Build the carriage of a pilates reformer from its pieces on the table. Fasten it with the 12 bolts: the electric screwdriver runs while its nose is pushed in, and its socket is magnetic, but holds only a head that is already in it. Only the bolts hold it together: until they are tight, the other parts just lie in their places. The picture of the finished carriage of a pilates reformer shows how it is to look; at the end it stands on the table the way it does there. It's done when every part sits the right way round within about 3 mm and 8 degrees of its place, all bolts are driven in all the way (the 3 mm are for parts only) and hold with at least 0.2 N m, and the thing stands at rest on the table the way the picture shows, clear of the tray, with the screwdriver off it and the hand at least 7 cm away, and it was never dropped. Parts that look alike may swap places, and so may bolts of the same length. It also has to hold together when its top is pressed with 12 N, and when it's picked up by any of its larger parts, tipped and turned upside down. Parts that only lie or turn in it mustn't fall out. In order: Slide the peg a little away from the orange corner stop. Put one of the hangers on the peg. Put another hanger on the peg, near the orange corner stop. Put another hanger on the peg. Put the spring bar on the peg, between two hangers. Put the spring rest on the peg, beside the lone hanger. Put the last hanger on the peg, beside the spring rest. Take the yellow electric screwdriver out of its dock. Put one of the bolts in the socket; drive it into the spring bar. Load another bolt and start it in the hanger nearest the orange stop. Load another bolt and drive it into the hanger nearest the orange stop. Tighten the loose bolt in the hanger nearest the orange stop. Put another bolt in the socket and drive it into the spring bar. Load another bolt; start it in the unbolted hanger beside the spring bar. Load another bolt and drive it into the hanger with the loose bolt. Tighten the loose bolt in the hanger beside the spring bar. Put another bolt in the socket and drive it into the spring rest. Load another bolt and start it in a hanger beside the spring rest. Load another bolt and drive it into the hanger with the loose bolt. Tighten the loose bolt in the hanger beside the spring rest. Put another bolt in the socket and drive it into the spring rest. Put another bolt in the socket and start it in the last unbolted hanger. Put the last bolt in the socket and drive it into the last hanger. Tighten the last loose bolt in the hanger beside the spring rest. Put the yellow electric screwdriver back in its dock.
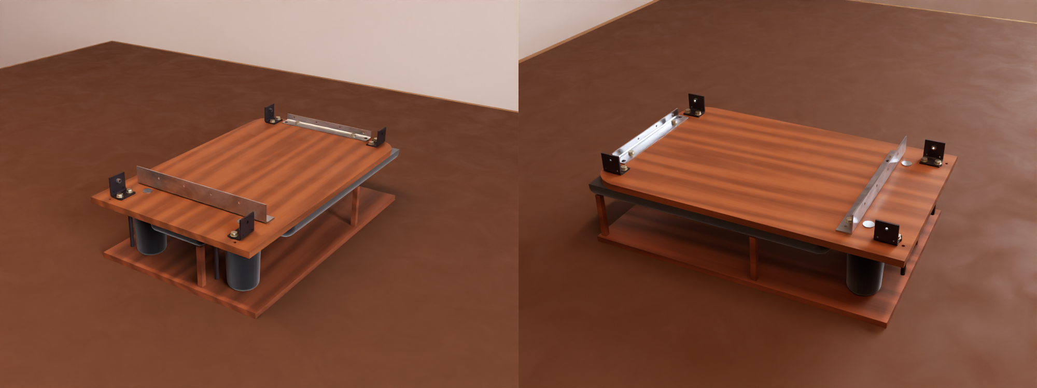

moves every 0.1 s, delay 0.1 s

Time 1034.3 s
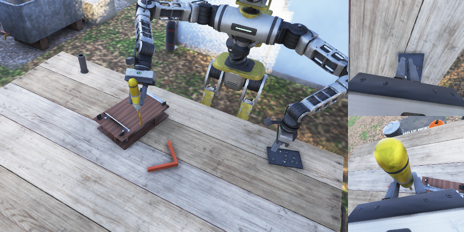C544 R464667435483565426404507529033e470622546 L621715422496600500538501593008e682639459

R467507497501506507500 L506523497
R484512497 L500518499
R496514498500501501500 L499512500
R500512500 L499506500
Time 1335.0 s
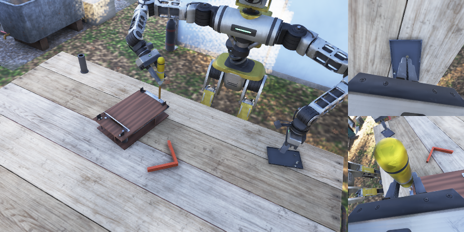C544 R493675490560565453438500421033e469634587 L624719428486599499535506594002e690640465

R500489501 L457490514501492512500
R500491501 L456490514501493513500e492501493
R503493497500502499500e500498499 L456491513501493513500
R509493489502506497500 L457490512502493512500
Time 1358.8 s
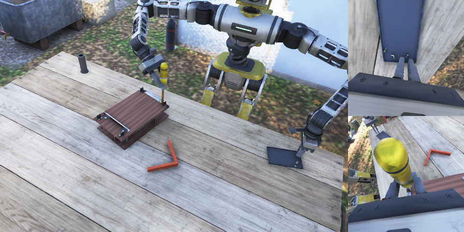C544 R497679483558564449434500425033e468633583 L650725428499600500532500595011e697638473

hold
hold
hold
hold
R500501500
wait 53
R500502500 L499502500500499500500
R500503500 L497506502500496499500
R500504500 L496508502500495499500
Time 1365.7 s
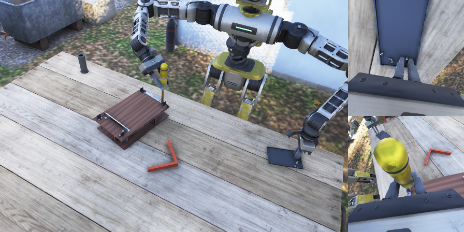C544 R497680484558564449434500425033e468634583 L649729428500600500527500596011e696640471

hold
hold
hold
hold
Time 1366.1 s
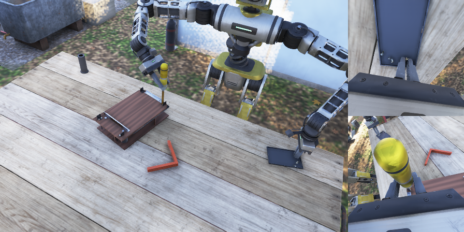C544 R497680484558564449434500425033e468634583 L649729428500600500527500596007e696640471

R500502500
R499500500
R499499499
R500499499 L499499500
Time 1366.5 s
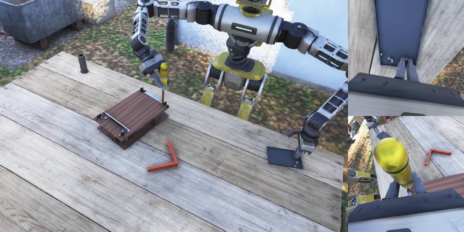C544 R497680484558564449434500425033e468634583 L649729428500600500527500596007e696640471

L499498500
L498498500e499496498
L496499502
L494499503
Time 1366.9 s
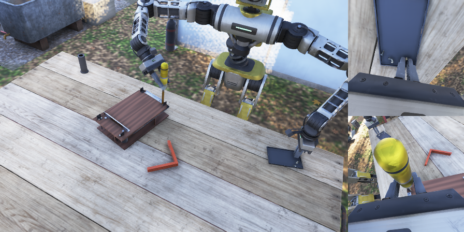C544 R497679484558564449434500425033e468634583 L648729429500600500527500596007e696639471

L496502502
L498503500
L500502500
L500501500500500500504
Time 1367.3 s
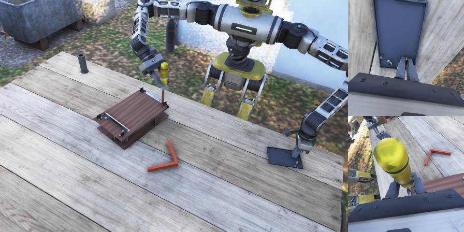C544 R497679484558564449434500425033e468634583 L647729429500600500527500596007e695639470

hold
L500500500
hold
hold
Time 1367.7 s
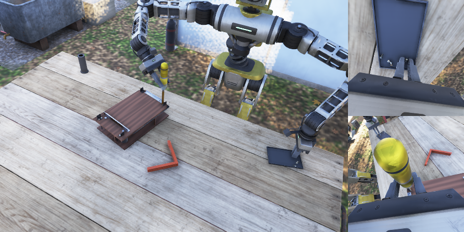C544 R497679484558564449434500425033e468634583 L647729429500600500527500596011e695639470

hold
L501500499
L505500498
L506500498
L503502499
hold
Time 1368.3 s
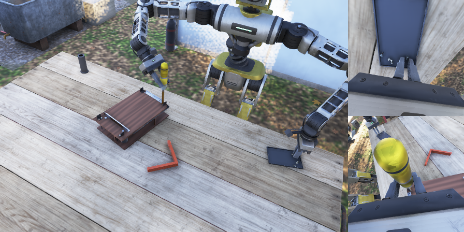C544 R497679484558564449434500425033e468634583 L649729429500600500527500596011e696639471

L500502501
hold
hold
L500502500501500500496
hold
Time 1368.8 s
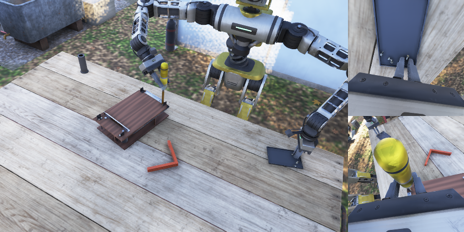C544 R497679484558564449434500425033e468634583 L649730428500600500527500596011e696639471

hold
L500502501
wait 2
L500502501500500500495
hold
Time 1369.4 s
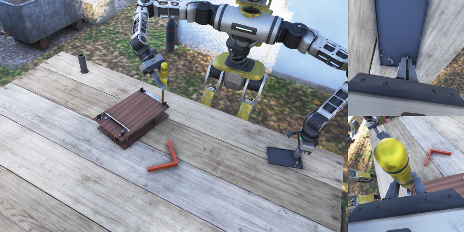C544 R497679484558564449434500425033e468634583 L649730428500600500527500596002e696639471

hold
hold
hold
hold
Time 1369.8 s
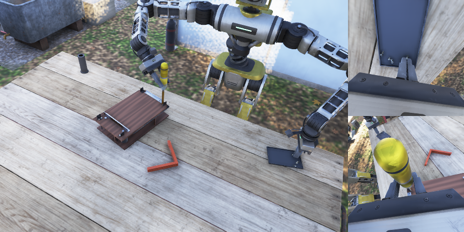C544 R497679484558564449434500425033e468634583 L649730428500600500527500596002e696639471

L500499501
L500493502
L500486501
L500483500
L500486500
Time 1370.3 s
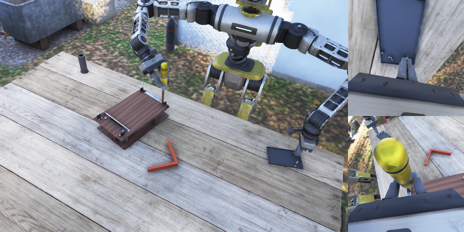C544 R497679484558564449434500425033e468634583 L649725429500600500527500596002e697637472

L500492500
hold
hold
hold
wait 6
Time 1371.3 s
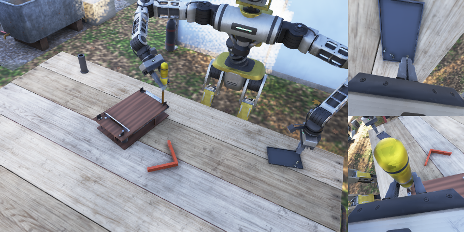C544 R497679484558564449434500425033e468634583 L649723429500600500527500596002e698637473

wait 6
R500499500
R500498500
hold
R500497500
R499497499
hold
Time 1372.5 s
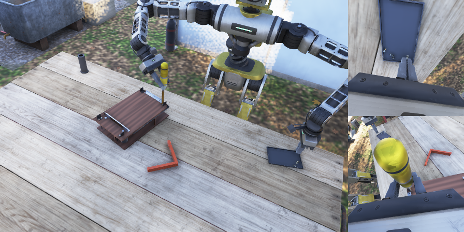C544 R497679484558564449434500425033e468634583 L649723429500600500527500596002e698637473

R499499499
hold
R500501500
hold
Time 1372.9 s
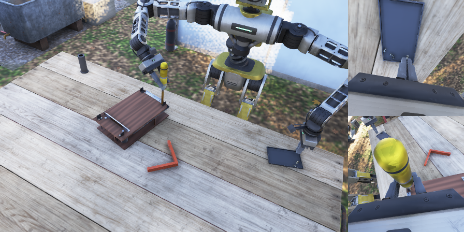C544 R497679483558564449434500425033e468634582 L649723429500600500527500596002e698637473

R500501500
hold
hold
R500501500
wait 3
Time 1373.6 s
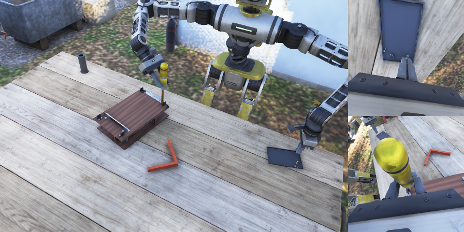C544 R497679483558564449434500425033e468634582 L649723429500600500527500596002e698637473

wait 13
R500500500
R500499499
R500499500
hold
R500499501
hold
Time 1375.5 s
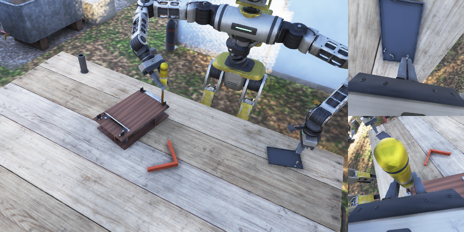C544 R497679483558564449434500425033e468634582 L649723429500600500527500596002e698637473

hold
hold
R500500500
R500501500
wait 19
R500500499
R500499499
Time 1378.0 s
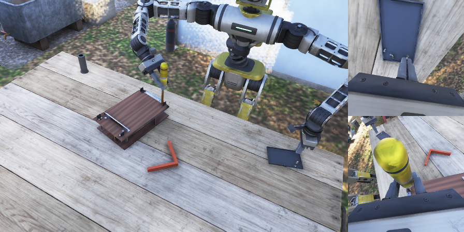C544 R497679483558564449434500425033e468634582 L649723429500600500527500596002e698637473

R500498499
R501498499
hold
hold
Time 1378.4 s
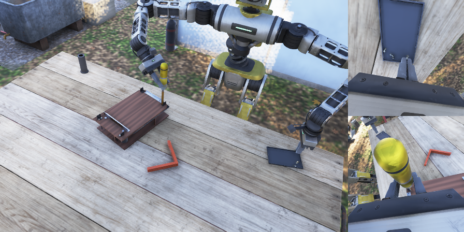C544 R497679483558564449434500425033e468634582 L649723429500600500527500596002e698637473

R500499501
R500500501
hold
R500500500
